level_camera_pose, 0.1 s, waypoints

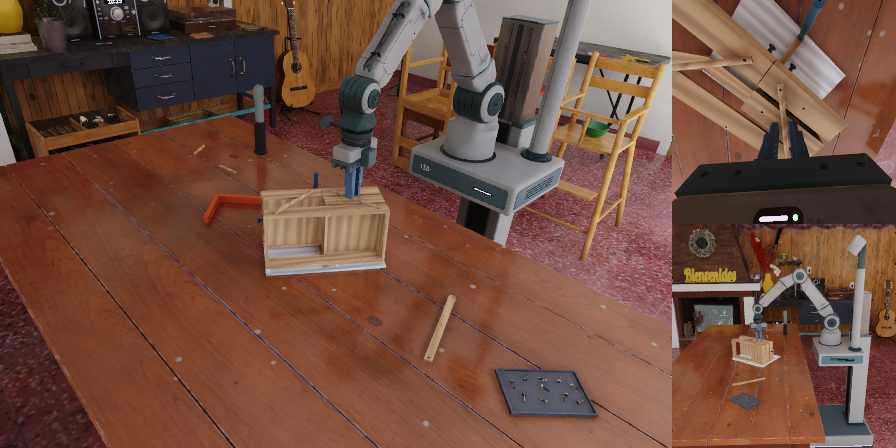R 61 507 983, 0 100 0, 58 0 82, 14. Base. Camera 679, 2 52 85, 100 -4 0
R515627496500600500558500582014 B500500500

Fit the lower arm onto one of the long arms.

R520609501500600500558500582014
